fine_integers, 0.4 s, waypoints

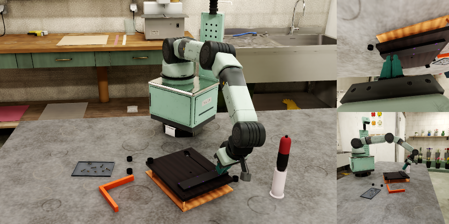R 314 399 98, -26 -48 -84, 90 -43 -3, 6. Camera 1141 840 712, -71 -58 -40, -63 78 0
31382,39856,9828,23376,14949,-7180,599

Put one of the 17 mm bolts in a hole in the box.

31304,39747,8653,23664,14819,-7182,0
